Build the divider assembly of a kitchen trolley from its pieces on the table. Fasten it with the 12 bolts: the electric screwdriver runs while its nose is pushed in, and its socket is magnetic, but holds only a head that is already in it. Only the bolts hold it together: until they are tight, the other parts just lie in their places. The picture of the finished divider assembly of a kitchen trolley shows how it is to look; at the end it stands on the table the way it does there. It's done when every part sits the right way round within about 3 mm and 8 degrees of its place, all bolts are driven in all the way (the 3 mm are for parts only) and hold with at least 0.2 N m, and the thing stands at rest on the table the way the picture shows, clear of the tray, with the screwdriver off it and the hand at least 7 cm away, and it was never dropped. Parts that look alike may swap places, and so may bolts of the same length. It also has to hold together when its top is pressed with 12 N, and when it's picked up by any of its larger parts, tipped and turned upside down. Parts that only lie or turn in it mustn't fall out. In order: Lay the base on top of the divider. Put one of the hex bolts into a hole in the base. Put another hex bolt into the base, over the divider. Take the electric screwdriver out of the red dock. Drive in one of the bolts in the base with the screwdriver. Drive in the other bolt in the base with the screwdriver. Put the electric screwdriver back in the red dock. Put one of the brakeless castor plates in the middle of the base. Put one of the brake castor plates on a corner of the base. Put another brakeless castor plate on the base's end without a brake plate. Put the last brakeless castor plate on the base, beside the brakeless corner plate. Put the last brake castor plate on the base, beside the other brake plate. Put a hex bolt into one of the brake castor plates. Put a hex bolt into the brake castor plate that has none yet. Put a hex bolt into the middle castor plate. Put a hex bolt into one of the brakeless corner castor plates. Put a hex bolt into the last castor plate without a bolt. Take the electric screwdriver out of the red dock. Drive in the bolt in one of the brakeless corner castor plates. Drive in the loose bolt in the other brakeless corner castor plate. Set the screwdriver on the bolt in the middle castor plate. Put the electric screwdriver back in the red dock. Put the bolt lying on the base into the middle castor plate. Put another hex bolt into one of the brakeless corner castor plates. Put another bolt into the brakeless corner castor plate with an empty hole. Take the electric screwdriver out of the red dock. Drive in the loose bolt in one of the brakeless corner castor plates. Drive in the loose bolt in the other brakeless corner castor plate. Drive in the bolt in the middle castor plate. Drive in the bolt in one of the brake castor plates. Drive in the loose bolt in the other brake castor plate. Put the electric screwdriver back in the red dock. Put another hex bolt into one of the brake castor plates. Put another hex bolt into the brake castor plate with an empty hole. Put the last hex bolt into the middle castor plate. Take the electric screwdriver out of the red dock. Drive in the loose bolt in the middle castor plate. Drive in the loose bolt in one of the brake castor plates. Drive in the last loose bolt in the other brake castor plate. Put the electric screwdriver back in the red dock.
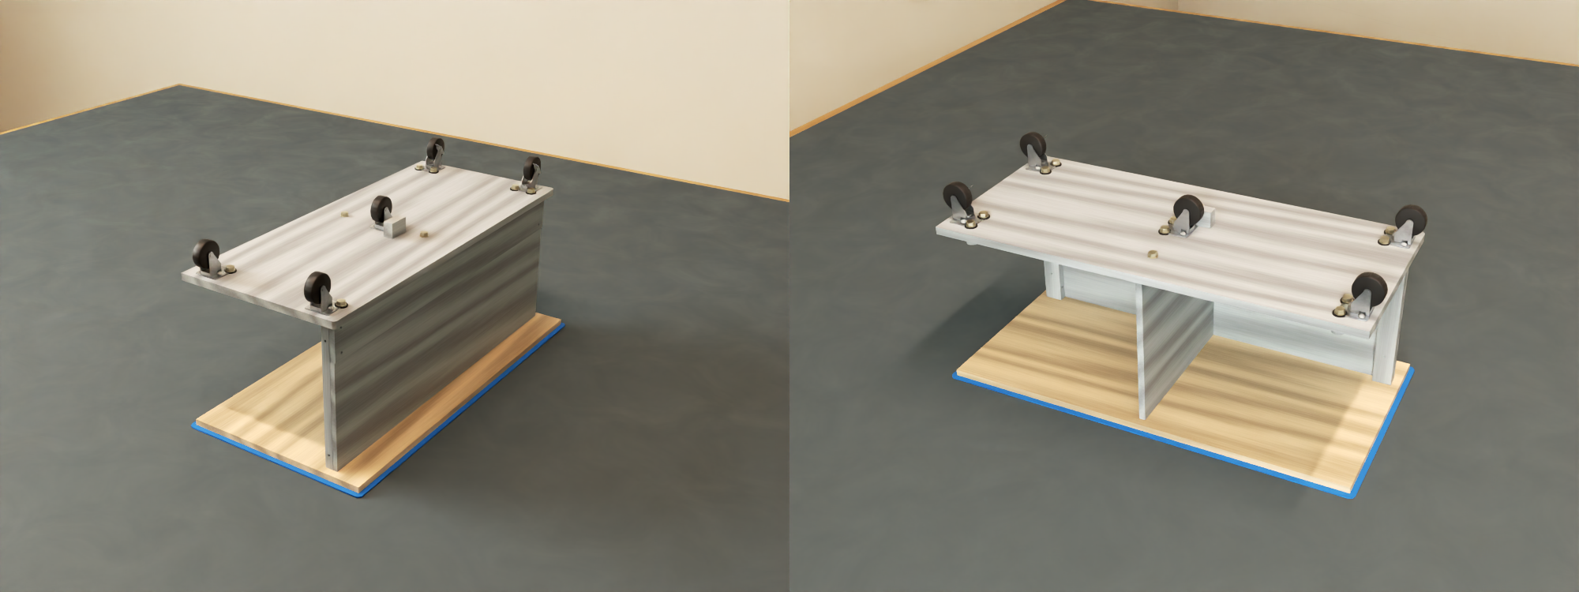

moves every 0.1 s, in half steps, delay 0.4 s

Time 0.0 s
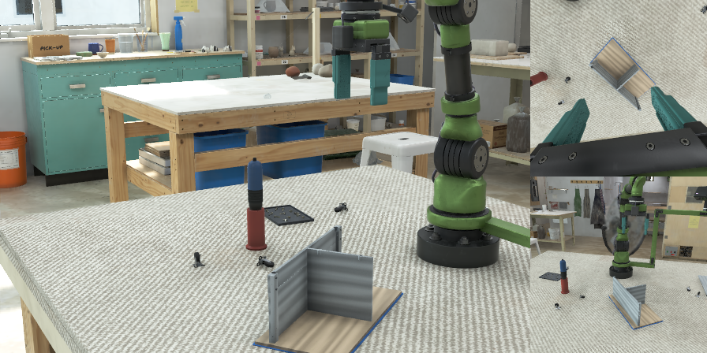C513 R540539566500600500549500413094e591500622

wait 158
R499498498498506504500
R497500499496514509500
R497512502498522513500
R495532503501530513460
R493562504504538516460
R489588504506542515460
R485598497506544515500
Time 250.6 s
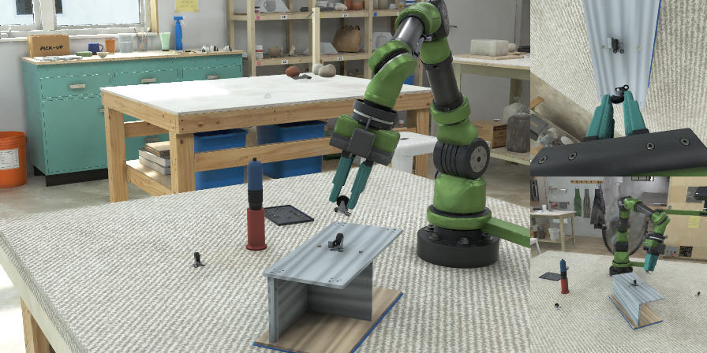C513 R530575537468595501593531479019e576507609

R494520448509430488500
R493530451508432486500
R494540457510438485500
R495546466511444487500
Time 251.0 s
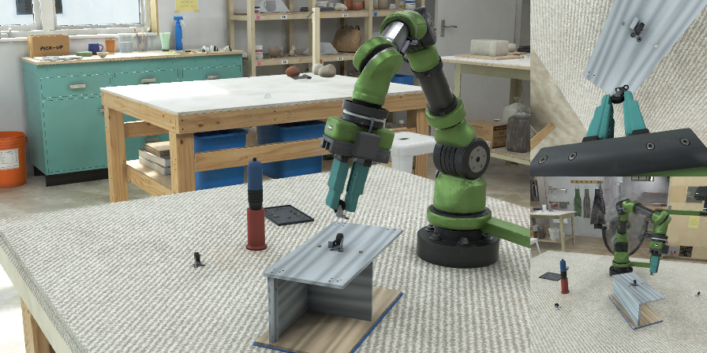C513 R529575529477597495592523532019e569511606

R495546475509454488500
R497542483508464491500
R500534491508474493500
R500524496506484494500
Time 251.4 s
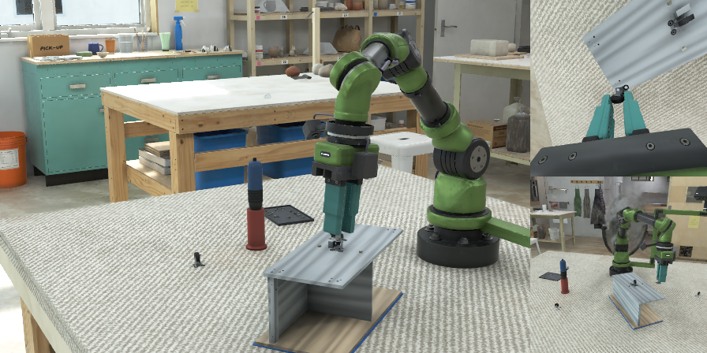C513 R527583519491599494567510574019e560522596

R498514497503492498500
hold
hold
hold
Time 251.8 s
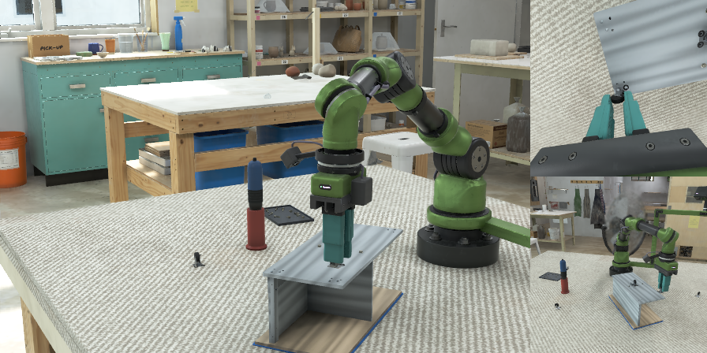C513 R527591516499600499547501588019e556531589

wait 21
R500502500
R500508500
R500514500501500497500
R500514500
R500512500500500500500
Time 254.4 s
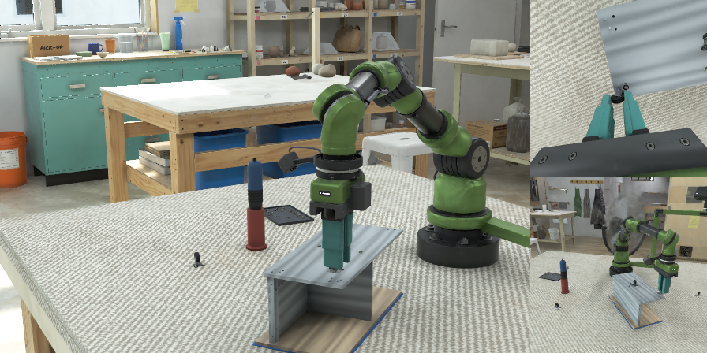C513 R527592515499600500545500589019e556533587

R500508500
R500504500
R500502500
R500502500
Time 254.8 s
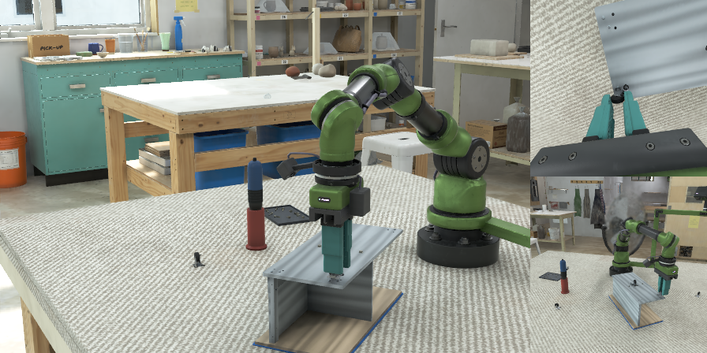C513 R527595515501600500545499589019e555534587

hold
R501502502
hold
hold
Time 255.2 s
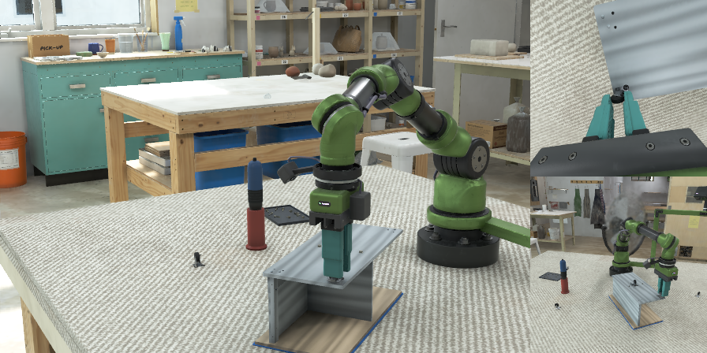C513 R527596515500600500545500589019e555534587

R501502502
R498502501
R500502500
hold
R500502500
hold
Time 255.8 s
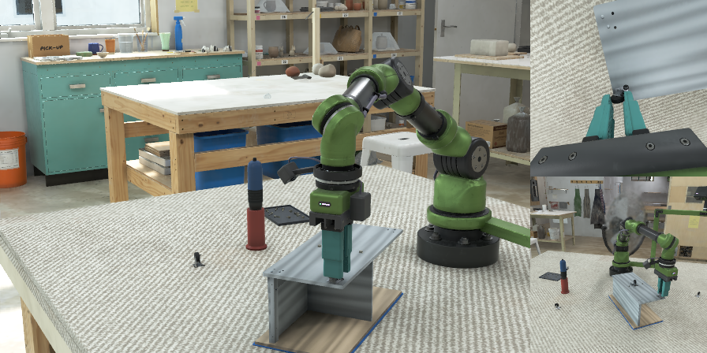C513 R527596515500600500545500589019e555534588

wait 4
R500502500500500500514
R500502500500500500509
hold
hold
hold
R500496500
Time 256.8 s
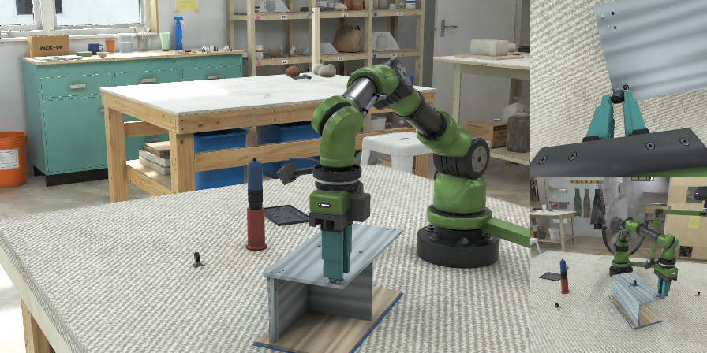C513 R527596515500600500545500589019e555534587

R500490500
R500484500
R500478500
R502476499
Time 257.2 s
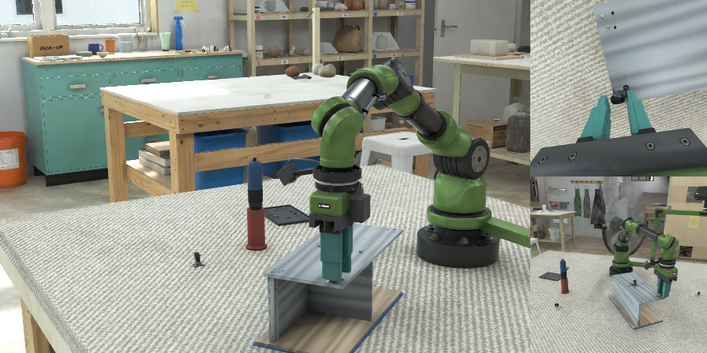C513 R527597515500600500545500589028e555534587

R502476499
R500484500
R500494500
hold
